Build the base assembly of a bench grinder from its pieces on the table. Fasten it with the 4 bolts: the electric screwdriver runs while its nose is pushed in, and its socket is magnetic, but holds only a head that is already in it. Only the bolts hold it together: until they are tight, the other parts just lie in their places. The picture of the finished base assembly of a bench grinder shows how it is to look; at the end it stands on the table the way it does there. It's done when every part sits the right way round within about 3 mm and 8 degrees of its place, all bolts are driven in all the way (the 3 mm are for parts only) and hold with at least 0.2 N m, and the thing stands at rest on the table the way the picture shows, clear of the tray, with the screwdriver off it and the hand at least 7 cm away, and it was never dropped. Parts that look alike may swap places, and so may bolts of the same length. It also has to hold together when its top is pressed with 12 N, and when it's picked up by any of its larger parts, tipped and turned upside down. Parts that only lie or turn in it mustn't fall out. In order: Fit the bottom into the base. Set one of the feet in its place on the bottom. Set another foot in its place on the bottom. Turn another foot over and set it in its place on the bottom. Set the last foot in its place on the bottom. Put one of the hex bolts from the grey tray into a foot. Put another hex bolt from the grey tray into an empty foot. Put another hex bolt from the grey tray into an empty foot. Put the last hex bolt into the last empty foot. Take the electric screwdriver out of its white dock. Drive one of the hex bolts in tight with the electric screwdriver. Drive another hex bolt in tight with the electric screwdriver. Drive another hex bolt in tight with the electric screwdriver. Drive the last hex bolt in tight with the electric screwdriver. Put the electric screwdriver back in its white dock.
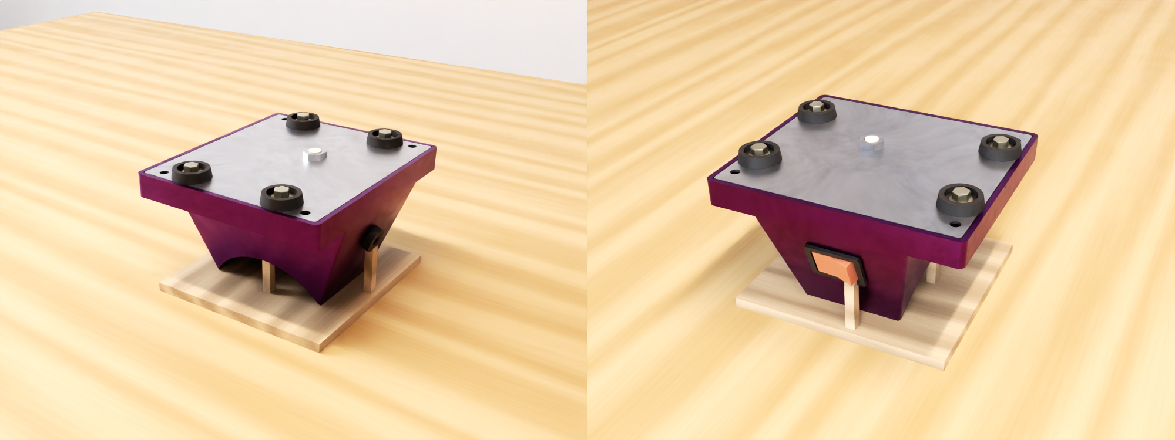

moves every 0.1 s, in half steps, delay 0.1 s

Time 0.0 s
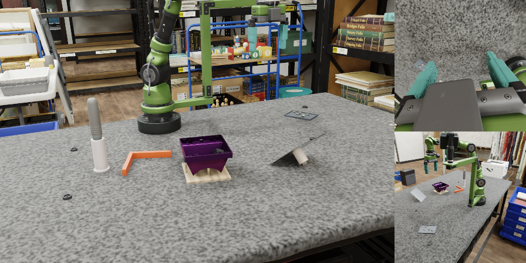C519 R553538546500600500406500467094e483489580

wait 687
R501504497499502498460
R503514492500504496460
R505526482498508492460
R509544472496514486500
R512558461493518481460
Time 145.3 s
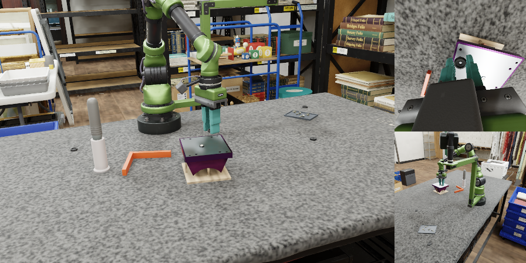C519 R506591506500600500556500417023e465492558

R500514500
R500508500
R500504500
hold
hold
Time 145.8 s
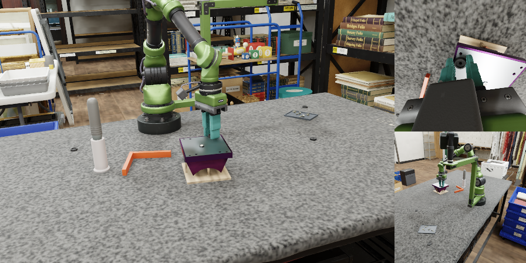C519 R506594506500600500556500417023e466493557

hold
hold
R500500500500500500509
hold
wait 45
R500492500
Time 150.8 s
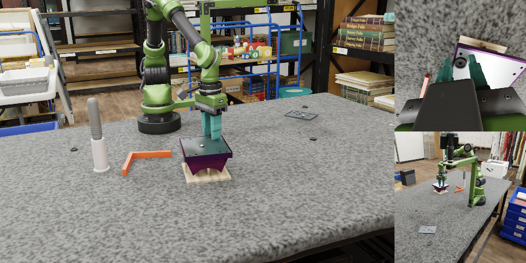C519 R506594506500600500556500417032e466493557

R500480500500500500504
R487466502500504500500
R473456504500510500500
R444464509500514500500
R416480513500516500500
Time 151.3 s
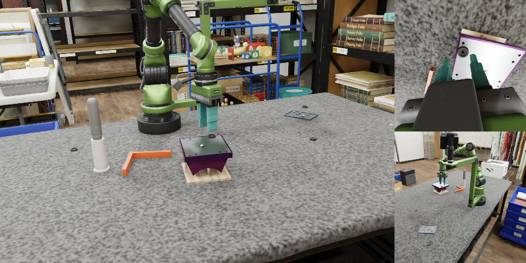C519 R502586507500600500552500415036e464490561

R399494517500516500500
R396498518500518500500
R396500518501518502500
R397500516501518502500
R397500516501518502500
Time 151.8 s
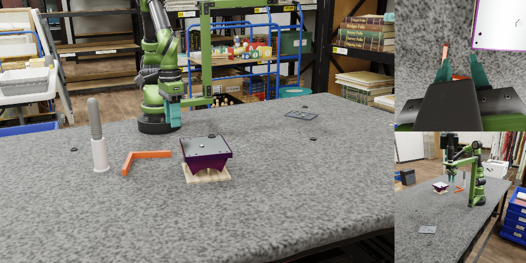C519 R475585512500600500538500407036e458486574

R395500516500518500500
R395500516500518500500
R396500518501518502500
R396502518501518502500
R397504520501518502500
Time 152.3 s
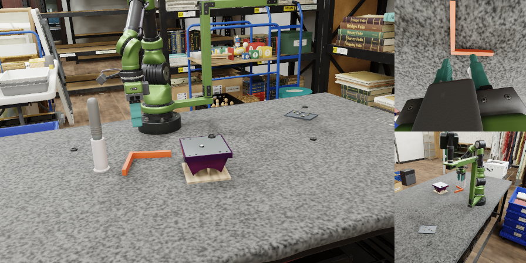C519 R447585516500600500522500402036e455484580

R398508522500518500500
R399512526500518500500
R401518529501518502500
R404522532501518502500
R408530539501518502500
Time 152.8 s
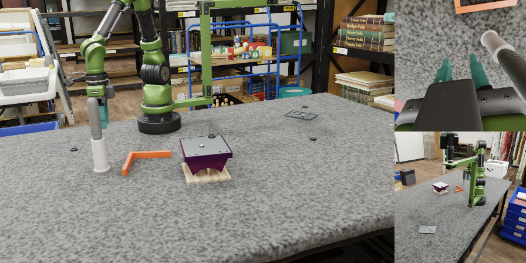C519 R420588523501600500505500400036e450485579

R412538544500518500500
R419544549500518500500
R425548551501518502500
R433548550501516502500
R441542543501514502500
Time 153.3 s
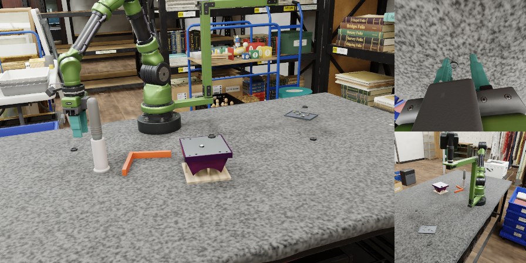C519 R398600536501600501488501401036e440488573

R455530532498510501500
R470520521498508501500
R483510510
R493504503
hold
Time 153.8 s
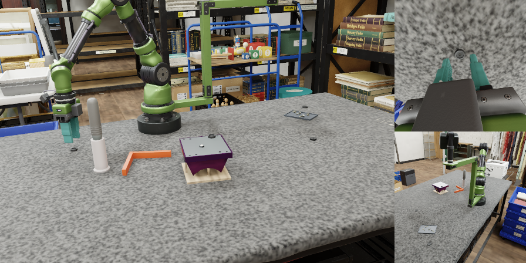C519 R388606542500600500481500402036e432491571

hold
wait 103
R500504500500500500497
R500514500
R501524502
R499530503
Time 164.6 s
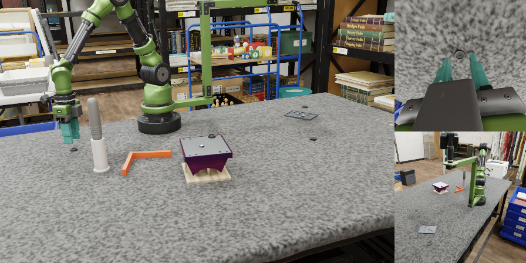C519 R389607542500600500481500402036e432491570

R498530501
R500524500
R500518500
R500512500
R500506500500500500497
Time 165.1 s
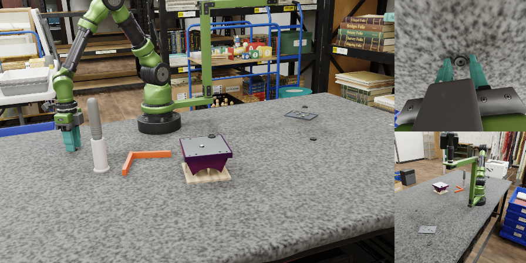C519 R388614542500600500481500402033e428494566

R500502500
hold
hold
R500500500500500500497
hold
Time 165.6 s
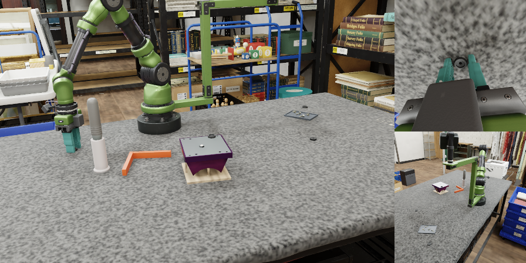C519 R388615542500600500481500402030e428495566

R500500500500500500497
hold
R500500500500500500497
hold
R500500500500500500497
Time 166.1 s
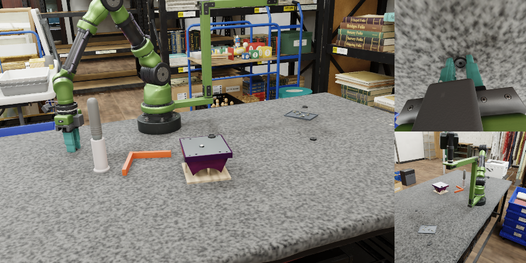C519 R388615542500600500481500402023e428495566

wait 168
R500490500
R500478500
R508460494
R522444485
R544440471
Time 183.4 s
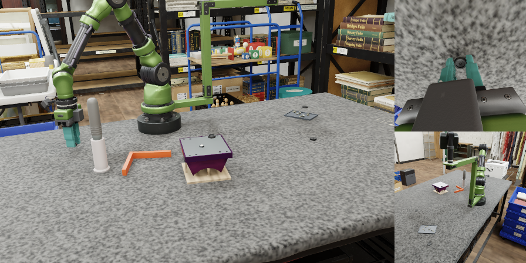C519 R390608541500600500481500402023e431493568

R563444455
R575450447
R579452447
R582456448
R585460446
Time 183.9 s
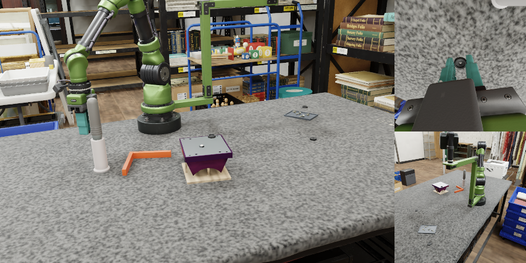C519 R408594529500600500481500402023e444487574

R588468447
R591472448
R591478450
R595484453
R596488455
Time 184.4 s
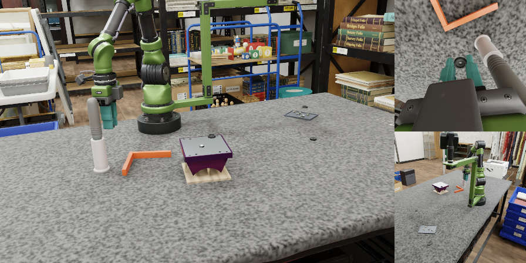C519 R432586515500600500481500402023e451485577

R597494457
R598498458
R599500457
R599500457
R597500457
